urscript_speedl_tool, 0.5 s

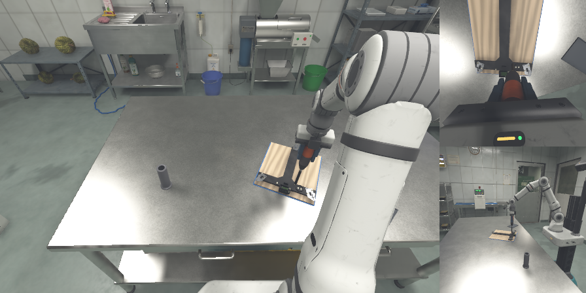R 311 550 529, 0 100 -1, 96 0 -28, 36. Base. Head 0 43. Camera 731, 0 69 73, 100 0 0

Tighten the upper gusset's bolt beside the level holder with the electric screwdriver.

speedl(in_tool([0.002, -0.004, 0.001, 0.00, 0.00, 0.00]), a=5)
rq_move(255)
set_base([0.000, 0.000, 0.000])
set_head([0.00, 0.00])
